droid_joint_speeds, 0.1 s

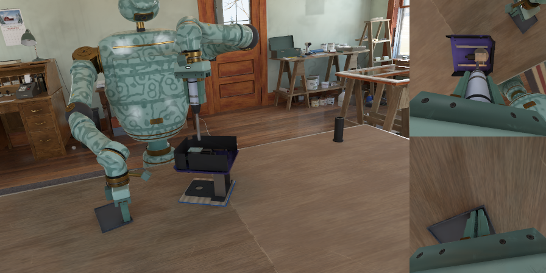R joints 63 12 -64 43 82 -93 -38, 583 -169 15, 0 0 -100, 100 7 0, 4. L joints 104 28 -87 93 136 -118 61, 495 110 332, 2 -2 -100, -70 -71 0, 36. Torso joints 345. Base. Camera 1404 -89 537, -91 22 -34, 27 96 -9

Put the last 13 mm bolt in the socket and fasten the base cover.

[-0.01, 0.04, 0.01, 0.03, 0.01, 0.00, -0.02, 0.93, 0.00, 0.00, 0.00, 0.00, 0.00, 0.00, 0.01, 0.76, 0.000, 0.000, 0.000, 0.00]
